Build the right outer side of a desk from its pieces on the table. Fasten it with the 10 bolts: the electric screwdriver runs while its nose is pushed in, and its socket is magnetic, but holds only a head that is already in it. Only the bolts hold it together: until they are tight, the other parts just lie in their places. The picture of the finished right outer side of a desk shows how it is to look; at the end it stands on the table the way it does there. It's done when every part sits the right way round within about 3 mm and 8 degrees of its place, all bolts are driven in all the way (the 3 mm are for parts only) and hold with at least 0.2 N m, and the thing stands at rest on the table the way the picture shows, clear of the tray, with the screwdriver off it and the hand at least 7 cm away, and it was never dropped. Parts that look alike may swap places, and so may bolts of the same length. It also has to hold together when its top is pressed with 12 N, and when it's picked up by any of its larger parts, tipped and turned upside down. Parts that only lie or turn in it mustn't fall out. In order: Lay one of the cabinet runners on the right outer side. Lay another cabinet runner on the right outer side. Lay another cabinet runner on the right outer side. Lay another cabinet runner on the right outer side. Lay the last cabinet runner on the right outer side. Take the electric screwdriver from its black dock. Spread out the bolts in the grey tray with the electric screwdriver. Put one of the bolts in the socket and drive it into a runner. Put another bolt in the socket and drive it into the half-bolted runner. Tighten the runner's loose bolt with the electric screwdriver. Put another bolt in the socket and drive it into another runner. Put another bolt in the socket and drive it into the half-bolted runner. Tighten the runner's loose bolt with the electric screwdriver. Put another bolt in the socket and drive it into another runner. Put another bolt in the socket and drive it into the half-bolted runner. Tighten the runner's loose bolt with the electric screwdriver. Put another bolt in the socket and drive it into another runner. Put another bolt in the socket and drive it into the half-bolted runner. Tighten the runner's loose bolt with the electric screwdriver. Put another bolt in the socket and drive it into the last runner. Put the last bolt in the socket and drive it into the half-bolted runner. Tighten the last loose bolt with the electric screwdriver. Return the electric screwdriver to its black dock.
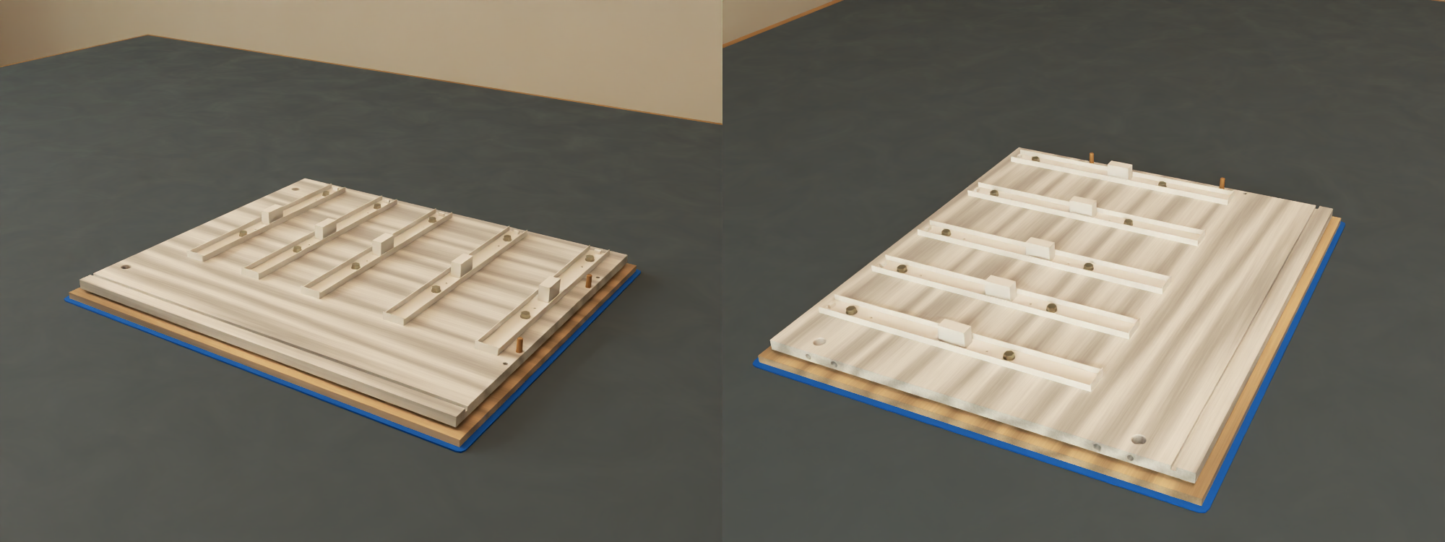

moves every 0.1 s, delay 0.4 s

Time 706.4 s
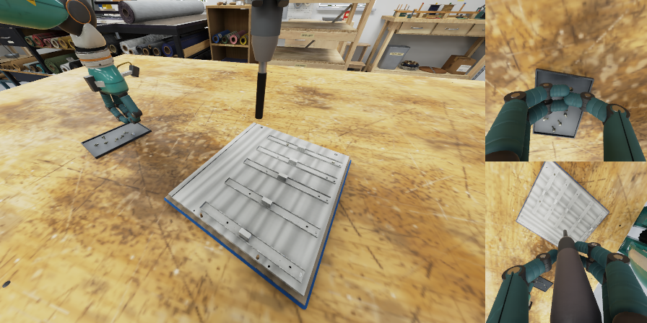C545 R505498306499600496508496400021t500482643i512520646m488519646e571438272 L420562352501600500587499451000t500506628i512496630m488496630e388483287 E515545

L527495483496505485500
L528494484496505484500
L529494484497505484500
L528495484497505484500
L528496484497504484500
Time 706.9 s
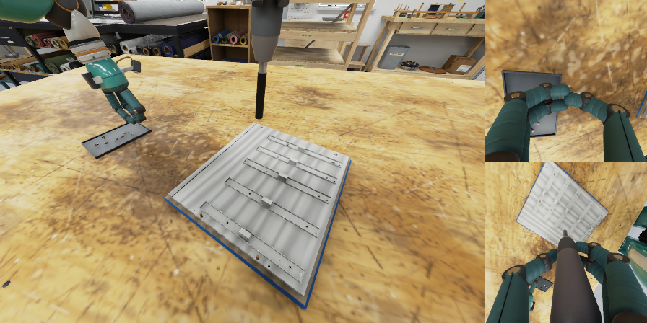C545 R505498306499600496508496400021t500482643i512520646m488519646e571438272 L431559345521598494581479446000t500506628i512496630m488496630e385484285 E515545

L529496484498504484500
L529496483498504484500
L528496483498504484500
L528497484498504484500
L529498484498504484500
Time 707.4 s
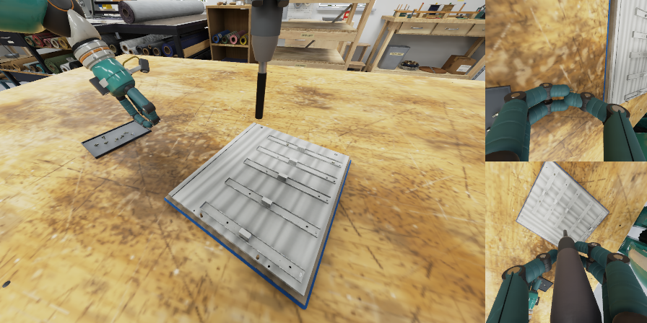C545 R505498306499600496508496400021t500482643i512520646m488519646e571438272 L446556337547587485566454441000t500506628i512496630m488496630e383488282 E515545

L529497483499503484500
L529496482499503484500
L528495482499503483500
L528495483499503483500e506519493
L529496484499503484500i500502499
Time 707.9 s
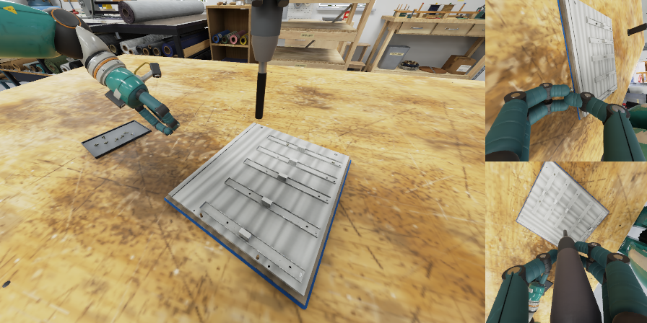C545 R505498306499600496508496400021t500482643i512520646m488519646e571438272 L462553328569569478546436439000t500506628i512496630m488496630e384496278 E515545

L530496485500502484500m500502499
L530495484500501483500
L530495481500502483500
L529496482500502484500
L528496483500501484500
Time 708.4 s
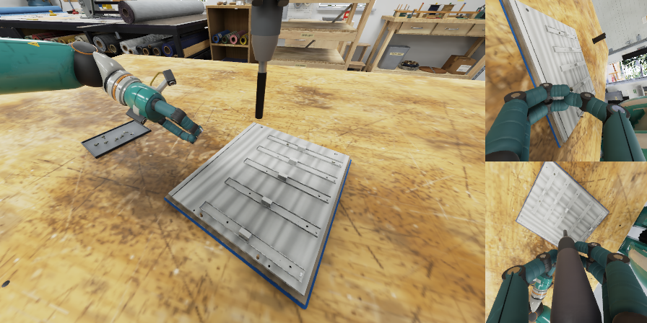C545 R505498306499600496508496400021t500482643i512520646m488519646e571438272 L478550319585546473521425438000t500506628i512496630m488496630e387507274 E515545

L528496484500500484500
L527497485500500486500
L523498489500500489500
L517500492500500493500
L512501495
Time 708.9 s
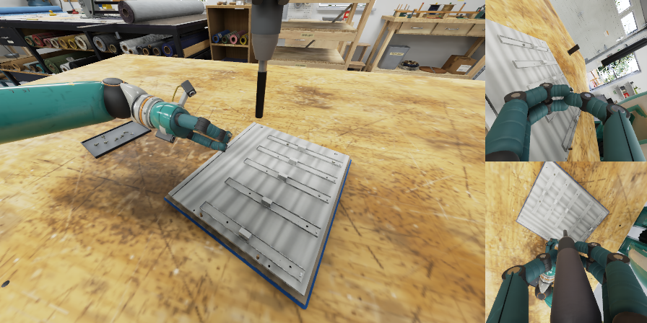C545 R505497306499600496508496400021t500482643i512520646m488519646e571438272 L495547310594518471496422437000t500506628i512497630m488497630e395520269 E515545

L509501497
L506500499
L503500499
L501500500
hold
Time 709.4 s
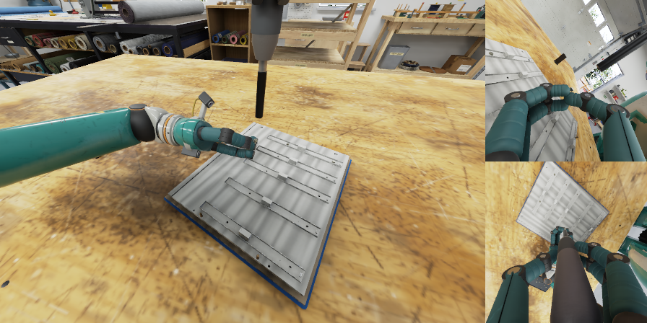C545 R505497306499600496508496400021t500482643i512520646m488519646e571438272 L506546304596502471482424437000t500506628i512497630m488497630e404528265 E515545

L500500500
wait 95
R500500500500498500500
R500502499500494500500
R501505498501485500500
R502508497501478500500
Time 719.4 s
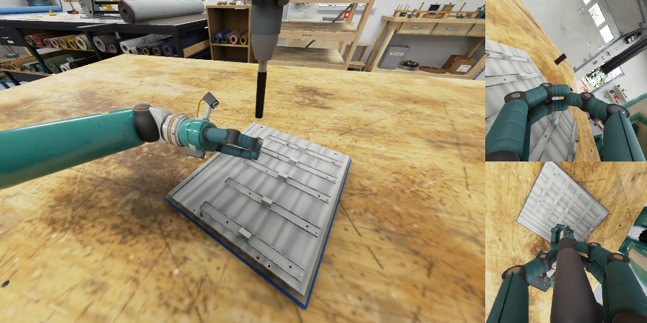C545 R505497306499600496508496400021t500482643i512520646m488519646e571438272 L507546304596502471482424437000t500506628i512497630m488497630e405528265 E515545

R502511496501475500500
R502512497500476499500
R502510498500484499500
R501508499500492500500
R500506500
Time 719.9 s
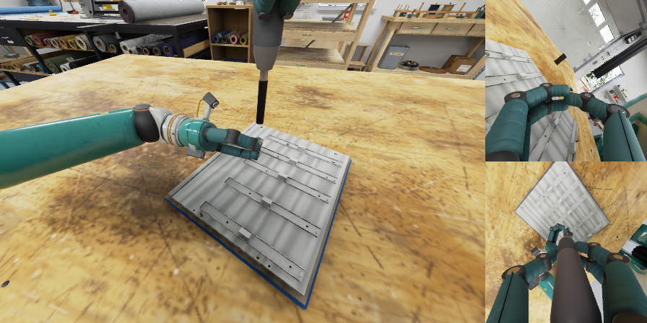C545 R505501305500600497532497405021t500482643i512520646m488519646e572440272 L507546304596502471482424437000t500506628i512497630m488497630e405528265 E515545

R500505500
R500503500
L500499500
hold
hold
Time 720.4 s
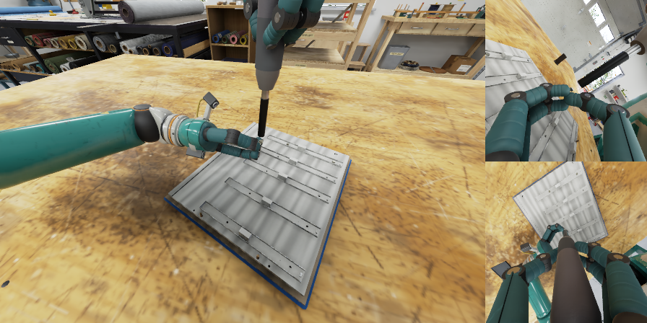C545 R506506305501600497551497414021t500482643i512520646m488519646e572443273 L507546304596502471482424437000t500506628i512497630m488497630e405528265 E515545

hold
hold
hold
hold
hold
hold
hold
hold
hold
hold
hold
hold
hold
Rm500484494
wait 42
R500500500
R500501500
R501501500
R501502500
R501502500
R500502500
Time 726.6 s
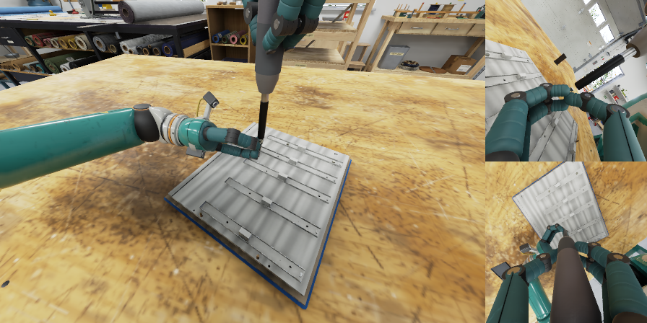C545 R506506305501600497550497414021t500482643i512520646m488519646e573444273 L507546304596502471482424437000t500506628i512497630m488497630e405528265 E515545

hold
R500500501
hold
R500500499
hold
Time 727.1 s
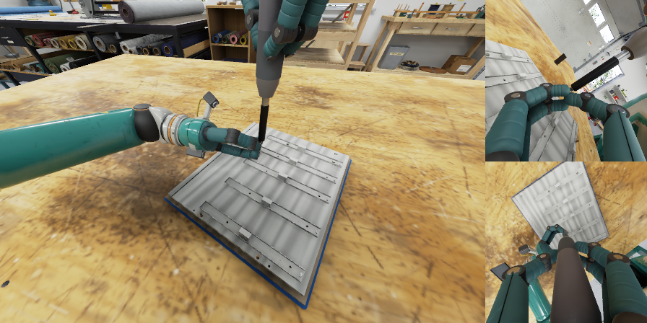C545 R506508305501600497550497414021t500482643i512520646m488519646e573445273 L507546304596502471482424437000t500506628i512497630m488497630e405528265 E515545

R501499500
hold
hold
R500500501
R499500501
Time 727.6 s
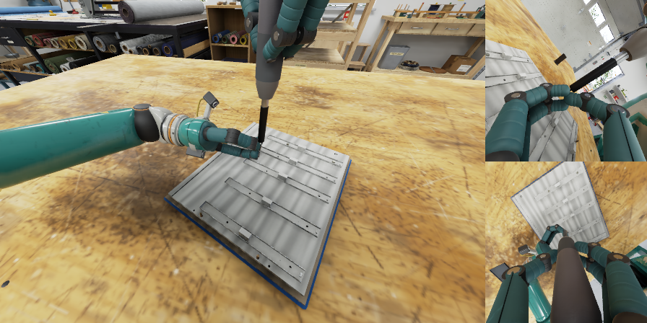C545 R506508305501600497550497414021t500482643i512520646m488519646e573445273 L507546304596502471483424437000t500506628i512497630m488497630e405528265 E515545

hold
R499499499
hold
R500499499
R501500500
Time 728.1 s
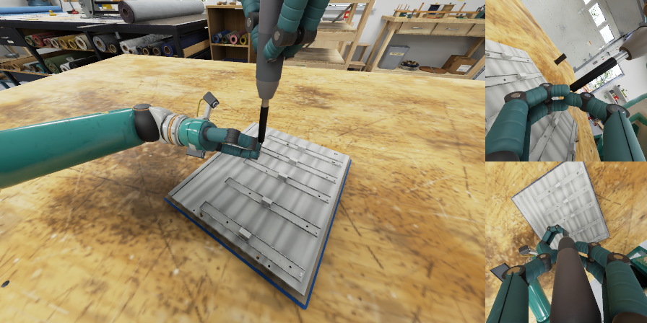C545 R506508305501600497550497414021t500482643i512520646m488519646e573445273 L507546304596502471483424437000t500506628i512497630m488497630e405528265 E515545

hold
hold
hold
hold
hold
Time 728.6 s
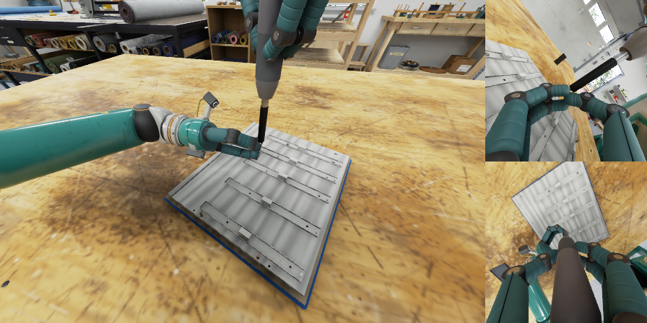C545 R506508305501600497550497414021t500482643i512520646m488519646e573445273 L507546304596502471482424437000t500506628i512497630m488497630e405528265 E515545

R500499499
R500496499
R500493499
R500491499
R500492499
L500501500t500498499
hold
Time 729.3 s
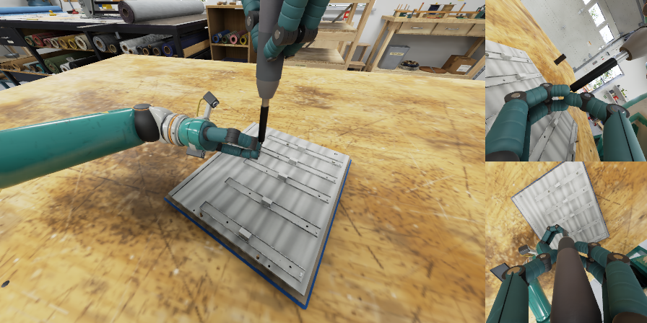C545 R507508305501600497550497414021t500482643i512520646m488519646e573445273 L508545304596502471482424437000t500506628i512497630m488497630e405528265 E515545

hold
hold
hold
hold
hold
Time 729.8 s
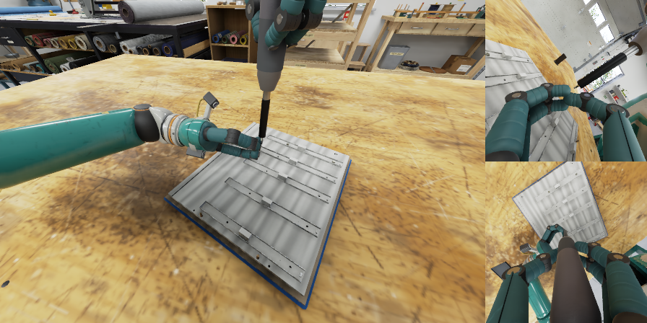C545 R507506305501600497550497414021t500482643i512520646m488519646e573443273 L507546304596502471482424437000t500505628i512498629m488497630e405528265 E515545

hold
hold
hold
hold
hold
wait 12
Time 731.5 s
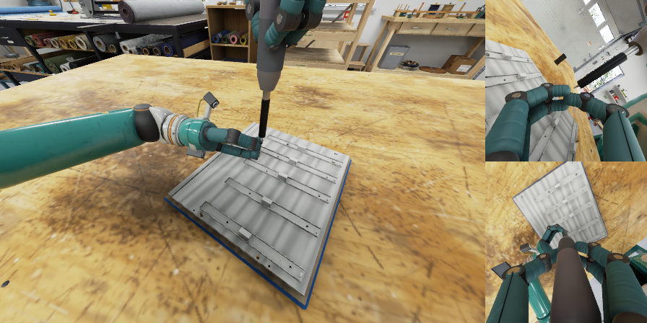C545 R507506305501600497550497414021t500482643i512520646m488519646e573443273 L507546304596502471482424437000t500505628i512498629m488497630e405528265 E515545

hold
hold
hold
hold
hold
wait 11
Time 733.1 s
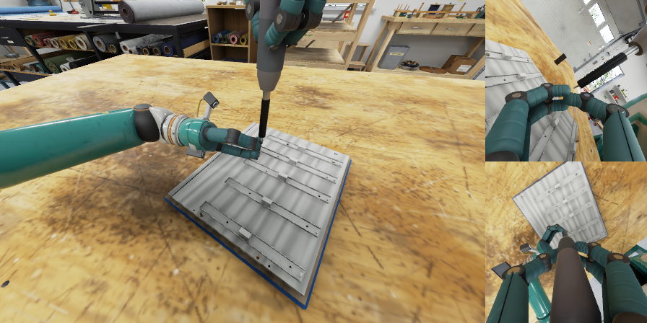C545 R507506305501600497550497414021t500482643i512520646m488519646e573443273 L507546304596502471482424437000t500505628i512498629m488497630e405528265 E515545

hold
hold
hold
hold
hold
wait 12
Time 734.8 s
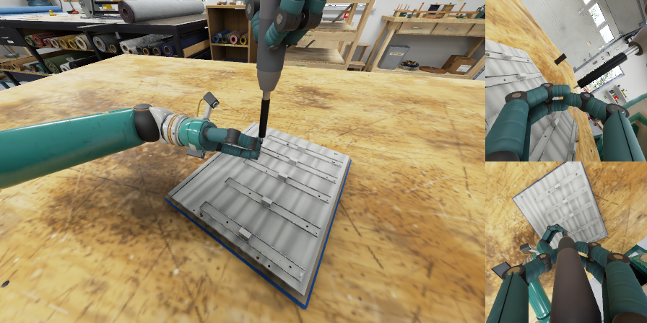C545 R507506305501600497550497414021t500482643i512520646m488519646e573443273 L507546304596502471482424437000t500505628i512498629m488497630e405528265 E515545

hold
L499500500
R500497500 L497500501
R500496500 L493501502500500501500t500499500m500501500
R505496501 L486502506499500504500t500498499m500502499
R512499501 L479503509497500508500t500499500m500501500
R525507499 L470503511494499515500t500498499m500502499
R535515497e529505490 L463504512491498521500t500499499
R543519497499500500500 L457506514490496525500t500498499
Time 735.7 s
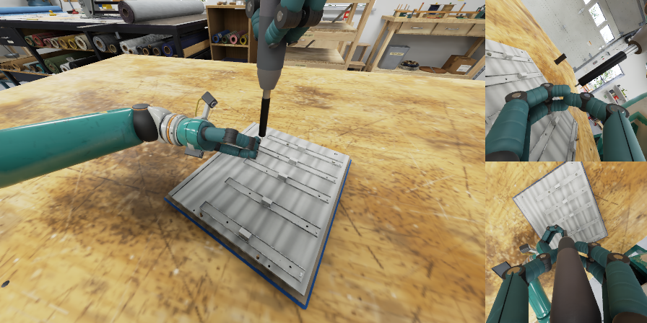C545 R507505305501600497550497414021t500482643i512520646m488519646e573443273 L506546304596503471483424437000t500505628i512498629m488497630e404528265 E515545

R546520498 L454506516490495527500
R548522500499500500500 L453507516491493527500
R546521502 L453505517492492527500
R537519502 L454505516492491526500t500501499i500499500m500500499e480458510
R525517501 L454505516492489526500t500504501i500495501m500496500
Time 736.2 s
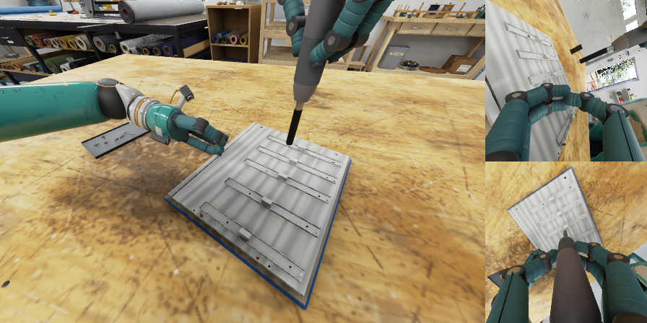C545 R521510304501600497550497414021t500482643i512520646m488519646e585445269 L489549310592528472509416447000t500505628i512498629m488496630e391515269 E515545

R512516500499500499500 L455506515493488526500t500506501i500493501m500494501
R503514500 L456506515495487526500i500494501m500494501
R499513500 L456506515496486526500
R499510500 L456506516497485525500t500502500i500497500
R500505500 L454505515499484525500m500499500
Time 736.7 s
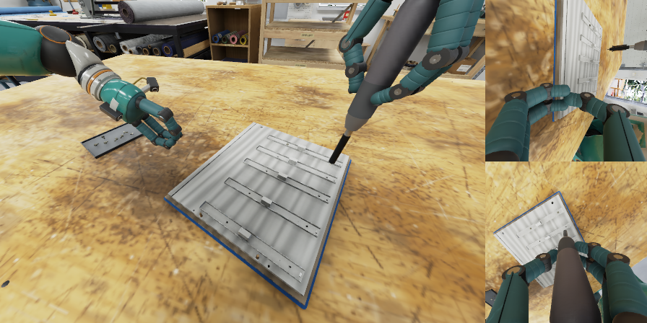C545 R542521305500600496550497414021t500482643i512520646m488519646e600452261 L463553319573565478557425466000t500506628i512496630m488495630e378494274 E515545

R499502500 L453505514500483524500m500499500
L453505515501482524500
L454507516502482523500
L459508515503484521500
L467509512504487517500
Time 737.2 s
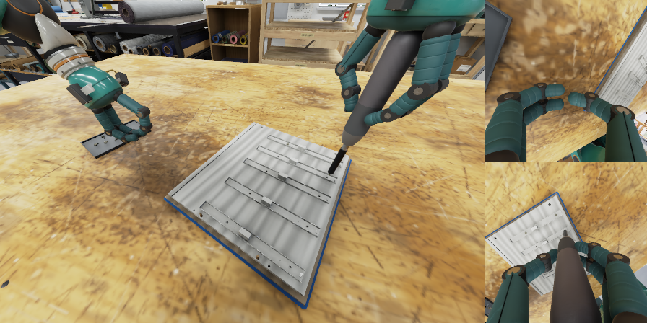C545 R543528305501600495550495414021t500482643i512520646m488519646e599455262 L438557327540591488591458491005t500512629i512489630m488490631e375480276 E515545

L480510508503492511500
L490511503502496505500
L497511501
L500509501500500501500
L501506501
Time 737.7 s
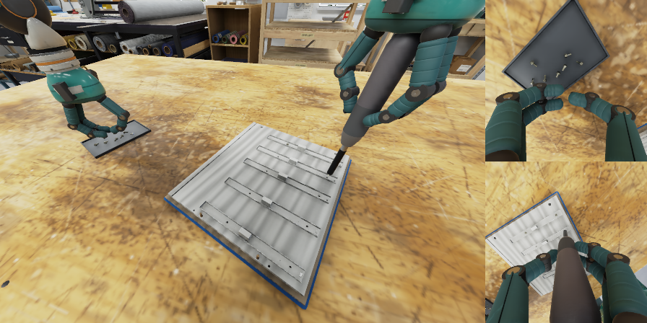C545 R542528305501600495550495414021t500482643i512520646m488519646e599455262 L415561335505600499598495520006t500512629i512489630m488489631e375475277 E515545

L501503501
hold
hold
hold
hold
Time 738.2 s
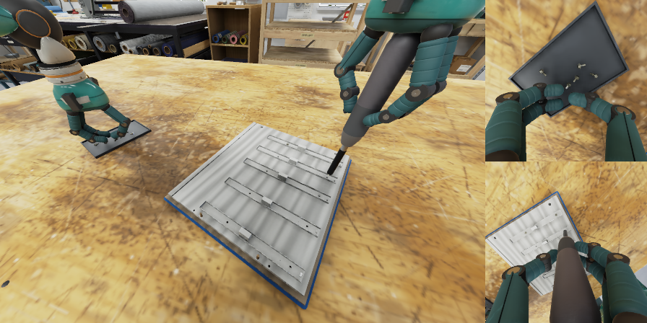C545 R542528305501600495550495414021t500482643i512520646m488519646e599455262 L412566336500600500597500523006t500512629i512489630m488489631e376478278 E515545

hold
hold
hold
hold
hold
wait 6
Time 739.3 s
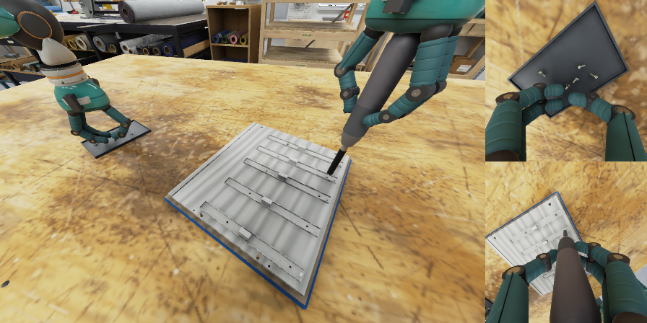C545 R542528305501600495550495414021t500482643i512520646m488519646e599455262 L412566336500600500597500523006t500512629i512489630m488489631e376478278 E515545

hold
hold
hold
hold
hold
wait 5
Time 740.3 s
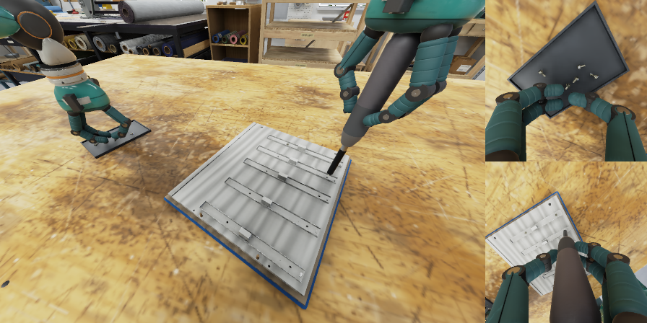C545 R542528305501600495550495414021t500482643i512520646m488519646e599455262 L412566336500600500597500523006t500512629i512489630m488489631e376478278 E515545

hold
hold
hold
hold
hold
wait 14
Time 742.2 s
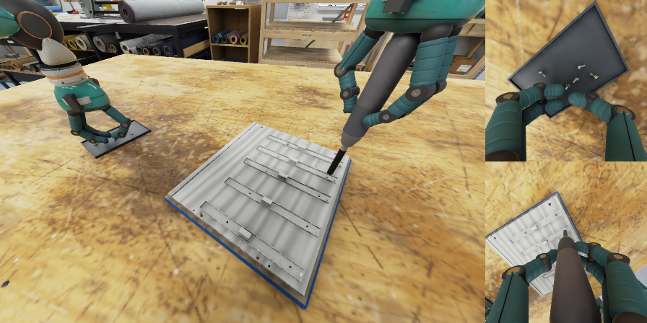C545 R542528305501600495550495414021t500482643i512520646m488519646e599455262 L412566336500600500597500523006t500512629i512489630m488489631e376478278 E515545

hold
hold
hold
hold
hold
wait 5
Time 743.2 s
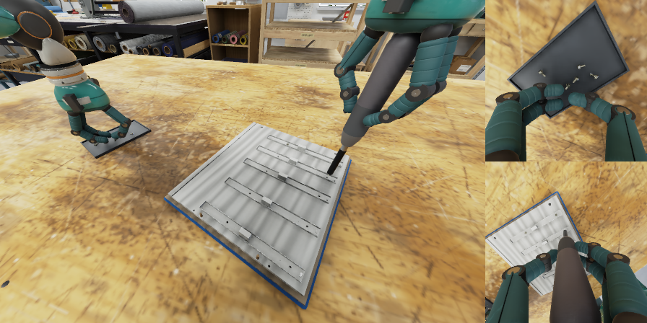C545 R542528305501600495550495414021t500482643i512520646m488519646e599455262 L412566336500600500597500523006t500512629i512489630m488489631e376478278 E515545

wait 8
R500500500
R500501500
R500502501
R500502501
R499501500
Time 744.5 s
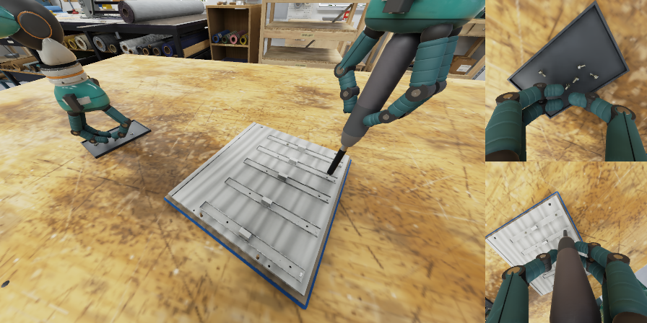C545 R542528305501600495550495414021t500482643i512520646m488519646e599455262 L412566336500600500597500523006t500512629i512489630m488489631e376478278 E515545

R500500499
hold
hold
R499500500
hold
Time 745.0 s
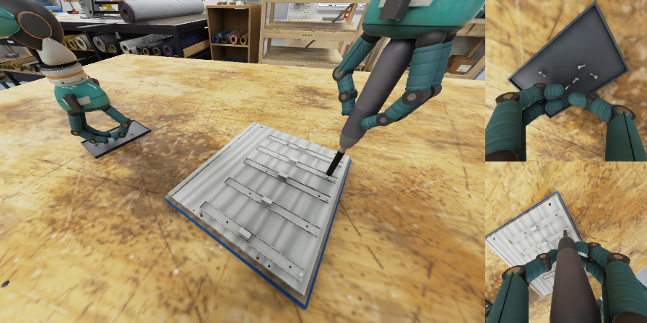C545 R542529305501600495550495414021t500482643i512520646m488519646e599456262 L412566336500600500597500523006t500512629i512489630m488489631e376478278 E515545

R500500499
hold
R500499500
R500499501
hold
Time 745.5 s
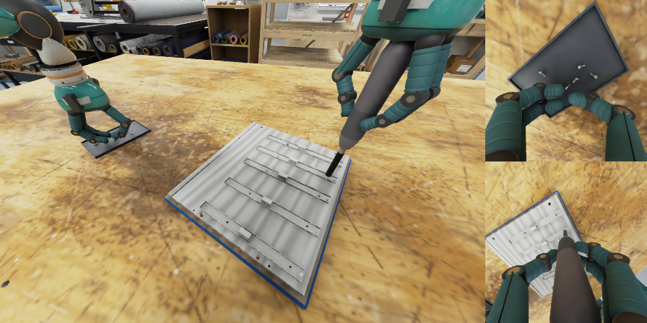C545 R542530305501600495550495414021t500482643i512520646m488519646e599456262 L412566336500600500597500523006t500512629i512489630m488489631e376478278 E515545

R500500500
hold
hold
hold
hold
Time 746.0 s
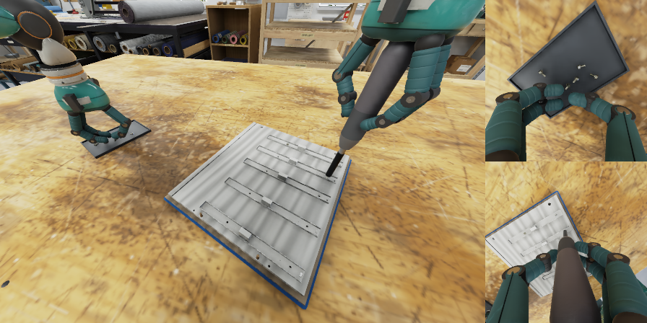C545 R542530305501600495550495414021t500482643i512520646m488519646e599456262 L412566336500600500597500523006t500512629i512489630m488489631e376478278 E515545

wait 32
R500499499
hold
R500499499
R500500500
R500501500
R500501500
R500501499
hold
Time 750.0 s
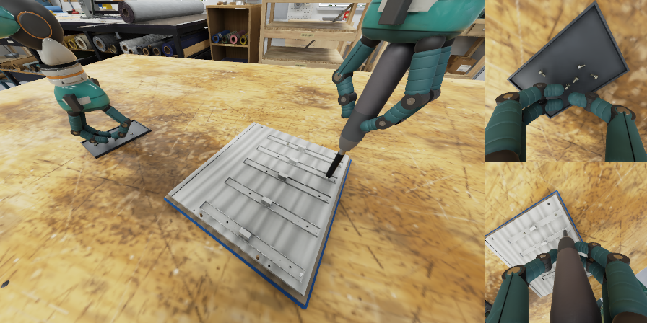C545 R542530305501600495550496414021t500482643i512520646m488519646e599456262 L412566336500600500597500523006t500512629i512489630m488489631e376478278 E515545

R500501500
R500501500
hold
hold
hold
hold
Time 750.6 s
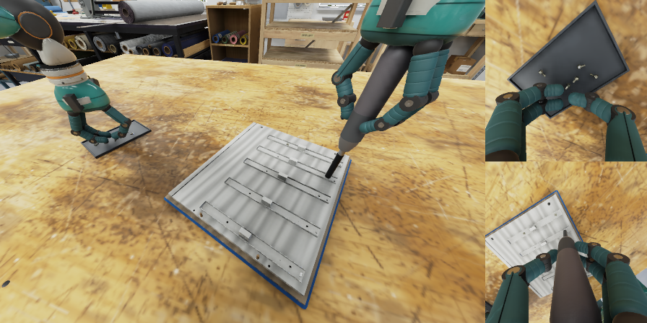C545 R542531305501600496550496414021t500482643i512520645m488519646e599457262 L412566336500600500597500523006t500512629i512489630m488489631e376478278 E515545

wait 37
R500502499
R500504499
R500505499
R500505499
R500505500
R500505500
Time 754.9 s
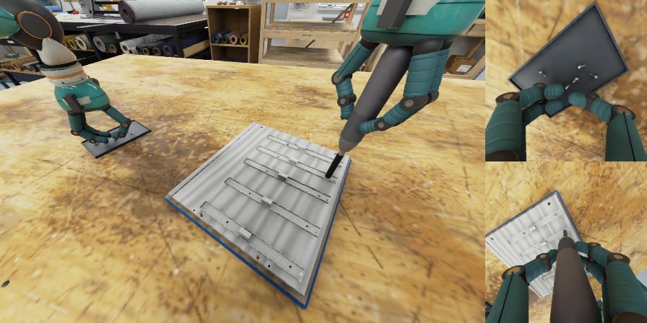C545 R542531305501600496550496414021t500482643i512520645m488519646e599457262 L412566336500600500597500523006t500512629i512489630m488489631e376478278 E515545

hold
hold
hold
hold
hold
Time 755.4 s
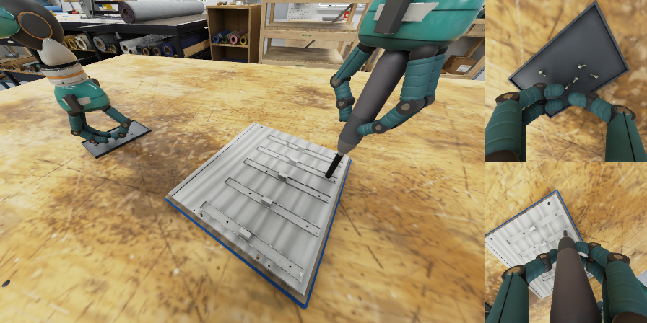C545 R542532305501600496550496414021t500482643i512520645m488519646e599457262 L412566336500600500597500523006t500512629i512489630m488489631e376478278 E515545

hold
hold
hold
R500501500
R500499500
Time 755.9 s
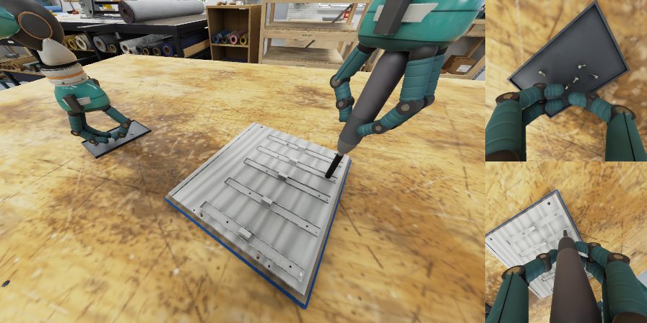C545 R542532305501600496550496414021t500482643i512520645m488519646e599457263 L412566336500600500597500523006t500512629i512489630m488489631e376478278 E515545

R500499500
R500499500
Re500496499
hold
hold
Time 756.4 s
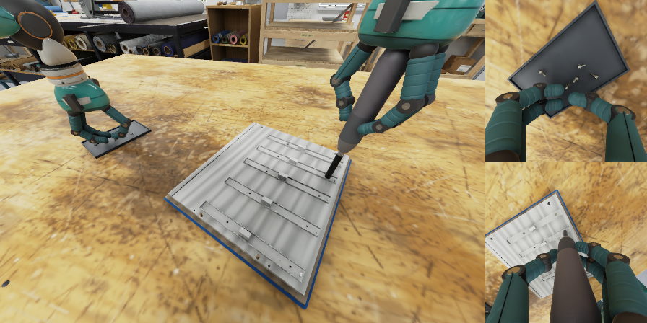C545 R542531305501600496550496414021t500482643i512520645m488519646e599457263 L412566336500600500597500523006t500512629i512489630m488489631e376478278 E515545

R500500500
hold
hold
hold
hold
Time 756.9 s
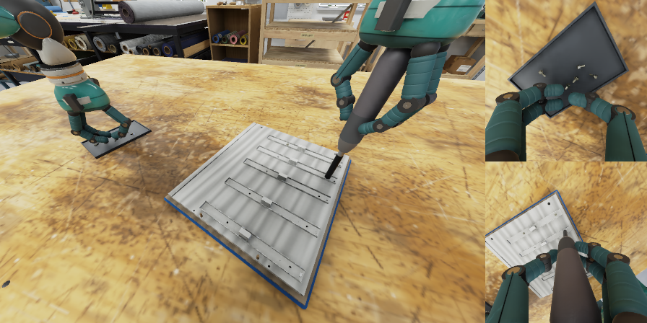C545 R542531305501600496550496414021t500482643i512520645m488519646e599456262 L412566337500600500597500523006t500512629i512489630m488489631e376478278 E515545

hold
hold
hold
hold
hold
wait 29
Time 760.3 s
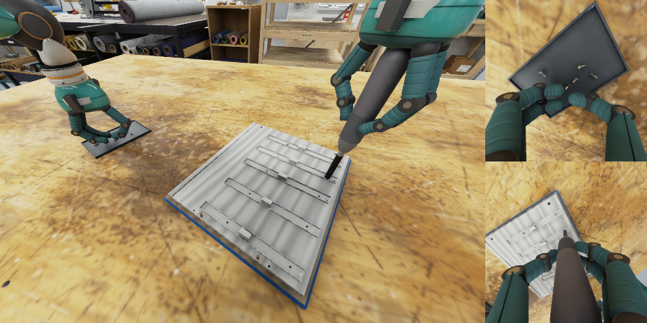C545 R542531305501600496550496414021t500482643i512520645m488519646e599456262 L412566336500600500597500523006t500512629i512489630m488489631e376478278 E515545

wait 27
R500498500 L500501500
R500495501 L500504501
R500486501 L500506501
R501473500 L500506500
R498465499500497501500 L499505499
R492459500500492500500 L500505499
R480458501500484500500 L500504500
R464463501500472500500
R453471499500463500500
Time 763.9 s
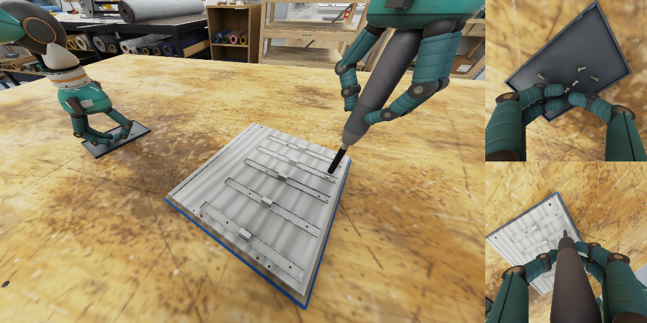C545 R542525305501600496550496414021t500482643i512520646m488519646e599453262 L412568337500600500597500523006t500512629i512489630m488489631e377479278 E515545

R448476497500459500500
R448479497500458500500 Lt500501501i500500501
R451481496500461500500 Lm500499501
R460484497500468500500
R476490499500480500500
